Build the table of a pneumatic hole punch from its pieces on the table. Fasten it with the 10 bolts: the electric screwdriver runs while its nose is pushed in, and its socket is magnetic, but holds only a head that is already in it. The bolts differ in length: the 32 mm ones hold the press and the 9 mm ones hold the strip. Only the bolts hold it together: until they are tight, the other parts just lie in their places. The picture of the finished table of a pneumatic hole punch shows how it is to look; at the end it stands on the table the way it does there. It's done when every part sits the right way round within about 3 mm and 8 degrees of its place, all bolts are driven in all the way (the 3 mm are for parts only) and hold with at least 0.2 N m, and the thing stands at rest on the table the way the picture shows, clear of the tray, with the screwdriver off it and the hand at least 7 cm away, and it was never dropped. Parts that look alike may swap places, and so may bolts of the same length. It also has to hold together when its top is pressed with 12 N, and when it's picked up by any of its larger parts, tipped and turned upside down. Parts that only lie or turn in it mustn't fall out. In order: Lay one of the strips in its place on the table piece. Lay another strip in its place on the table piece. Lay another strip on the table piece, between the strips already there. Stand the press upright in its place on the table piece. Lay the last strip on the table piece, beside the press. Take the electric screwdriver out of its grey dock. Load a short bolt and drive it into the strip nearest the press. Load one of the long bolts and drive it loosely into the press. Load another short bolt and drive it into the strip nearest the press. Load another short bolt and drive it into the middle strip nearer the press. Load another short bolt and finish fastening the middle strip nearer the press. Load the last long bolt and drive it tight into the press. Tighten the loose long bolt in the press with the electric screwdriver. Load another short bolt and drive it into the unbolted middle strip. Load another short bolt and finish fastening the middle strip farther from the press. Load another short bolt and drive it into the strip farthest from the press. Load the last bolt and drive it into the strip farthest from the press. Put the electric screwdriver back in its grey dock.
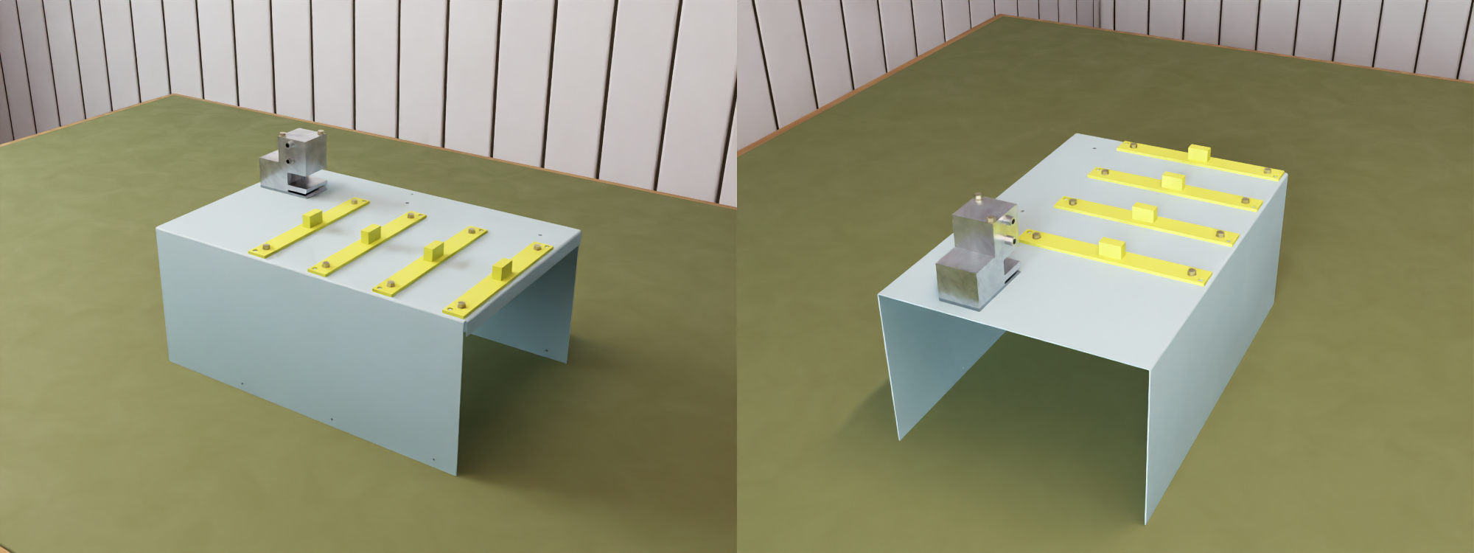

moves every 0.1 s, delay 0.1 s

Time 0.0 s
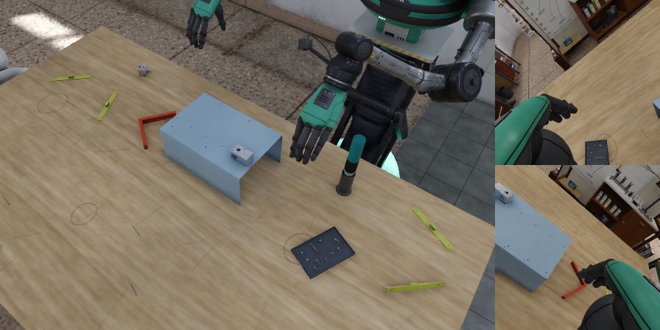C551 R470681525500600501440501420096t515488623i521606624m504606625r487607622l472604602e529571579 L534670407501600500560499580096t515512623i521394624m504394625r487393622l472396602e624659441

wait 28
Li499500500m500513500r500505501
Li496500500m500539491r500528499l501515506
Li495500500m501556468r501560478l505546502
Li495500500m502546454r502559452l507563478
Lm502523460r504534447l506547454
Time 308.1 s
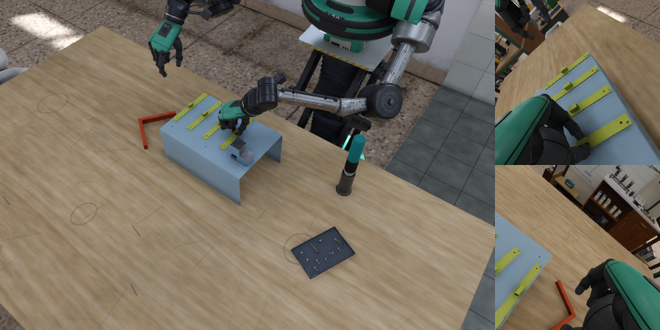C551 R441692498500600501440501420029t515517624i515577625m506544574r490540566l479540559e473688588 L491715456499600496584499446000t516463625i516444625m506456568r490459560l478460555e589688456

Li500502499
L500500500i500503499
L502500499
hold
hold
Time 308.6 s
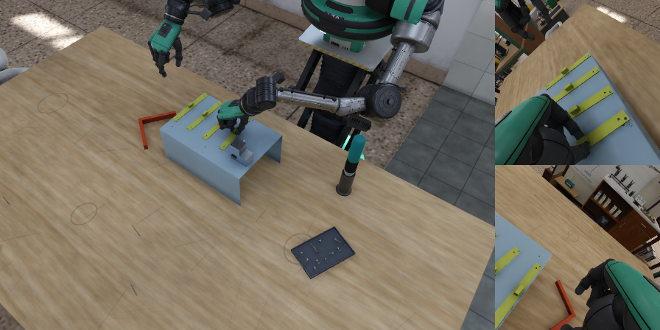C551 R440692498500600501440501420029t515517624i515577625m506544574r490540566l479540559e473688588 L491715456498600496584499446000t516462625i516443625m506456568r490459560l478460555e589688456

L500501500
L499501501
hold
Li501504499
hold
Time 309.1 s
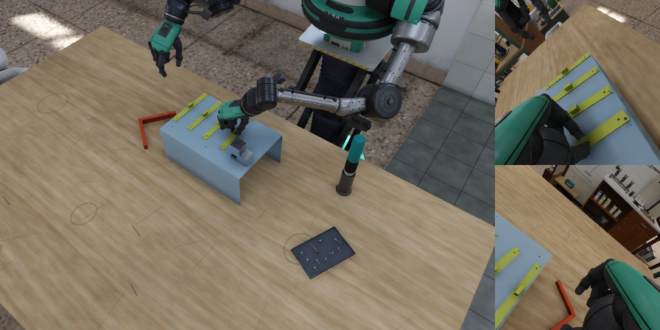C551 R440692498500600501440501420029t515517624i515577625m506544574r490540566l479540559e473688588 L491715456498600496584499446000t516462625i516443625m506456568r490459560l478460555e589688456

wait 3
Lt500497499i500503499
Lt500499500i500501500
Lt500501500i500499500
Lt500502500i500498500
Lt500502500i500497500
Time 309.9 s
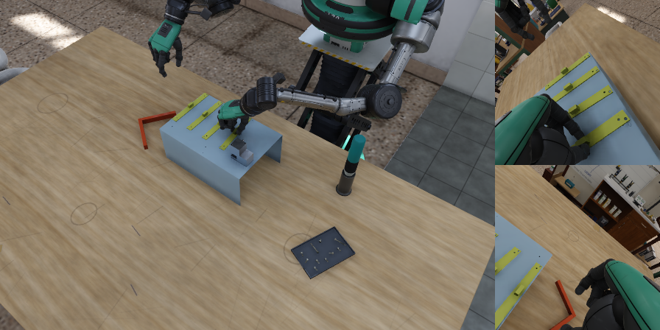C551 R440692498500600501440501420029t515517624i515577625m506544574r490540566l479540559e473688588 L491715456498600496584499446000t516463625i516443626m506456568r490459560l478460555e589688456

Lt500503500i500497500
Lt500507500i499494500m500500502r500500502l500500501
Li499493500m500501503l500501503
Lt499506500i498494500m500501504l501502503
Lt499504499i499496500m500501504r500500502l501501503
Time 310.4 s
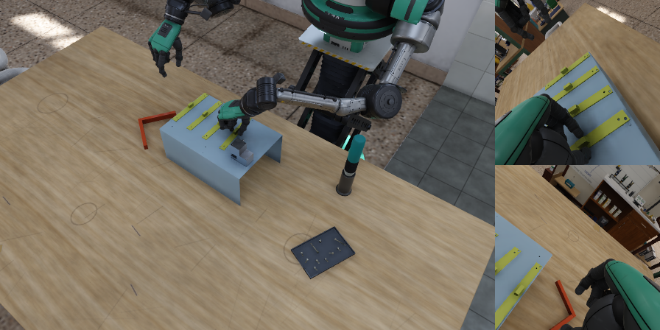C551 R440692498500600501440501420029t515517624i515577625m506544574r490540566l479540559e473688588 L491715456498600496584499446007t516469625i516437625m506456569r490459562l478460556e589688456

L500497500t499503499i499496500m500500502r500500502l500500502
L501490499t499500500m500500502r500500502
L499482497i500499500r500500502l500500501
L495475491t500499500i500502500
L490473484
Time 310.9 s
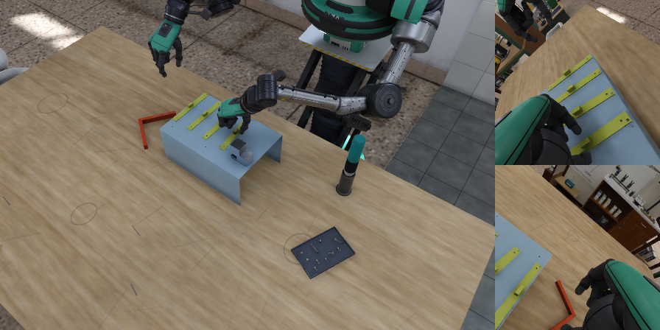C551 R440692498500600501440501420029t515517624i515577625m506544574r490540566l479540559e473688588 L491712456498600496584499446013t515472624i515432625m506457574r490459564l478461559e588687456

L486476478i500502500r500501501
L485483477
L487487482
L492491489
L496496496499500501500
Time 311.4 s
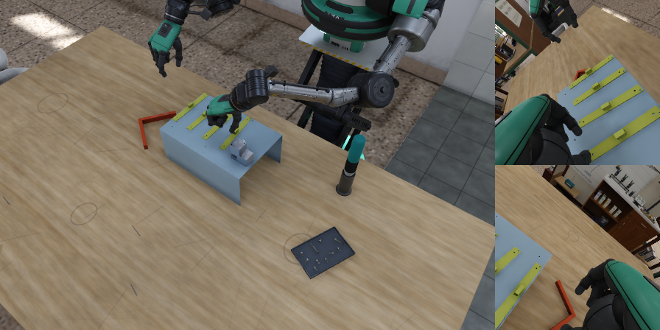C551 R440692498500600501440501420029t515517624i515577625m506544574r490540566l479540559e473688588 L484701446499600496584499446011t515472624i515434625m506457574r490460566l479461559e579676454

L499499499
hold
hold
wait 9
L501500501
L504504504500499500500
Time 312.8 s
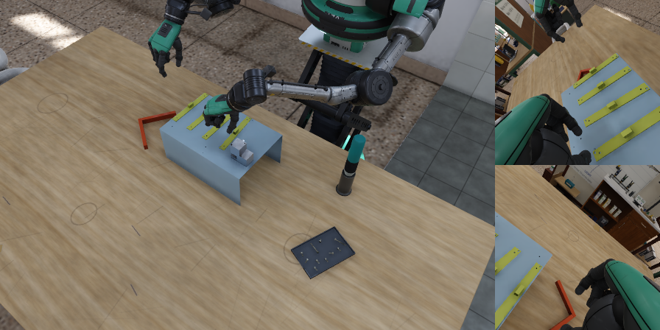C551 R440692498500600501440501420029t515517624i515577625m506544574r490540566l479540559e473688588 L483700445498600495584499446011t515472624i515434625m506457574r490460566l479461559e578674454

L507509508501497499500
L509513512501496499500
L511515515501496499500
L512516518502496499500
L513517518502496499500t500499500i500502500e517517501
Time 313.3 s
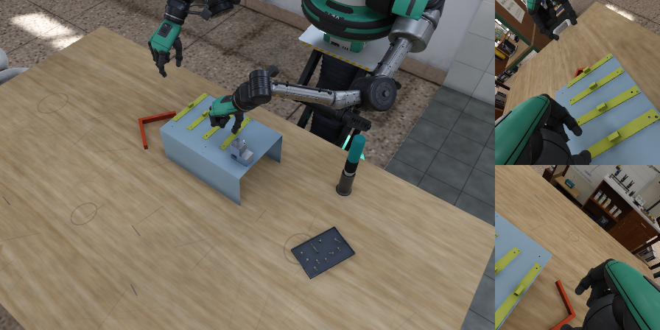C551 R440692498500600501440501420029t515517624i515577625m506544574r490540566l479540559e473688588 L486705450499600496587499450011t515472624i515434625m506457574r490460566l479461559e583681455

L511517515502496499500t501498500i501503499
L508517510t501497500i501505499m500500498r500500497l500500498
L504514506t500496499m500500497
L501511503m500500497r500500497l501500497
Lt500498500i500502500m500500497r500500497
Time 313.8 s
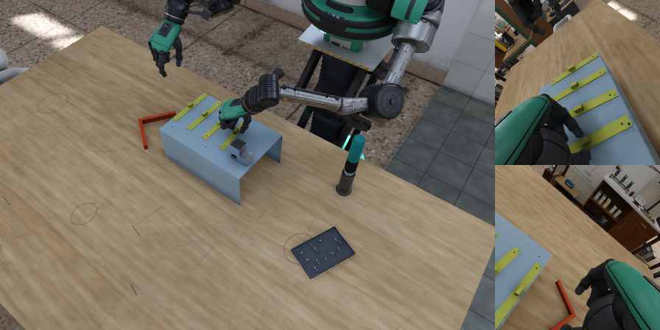C551 R440692498500600501440501420029t515517624i515577625m506544574r490540566l479540559e473688588 L491714456500600499589499455006t515469624i516438624m506457572r490460564l478461558e590688456

L500502500m500500497l501499498
Li500502500r500499498l500499498
Lt500498500m500499498
Li500502500r500499499
Lt500497500i500502500r500499499
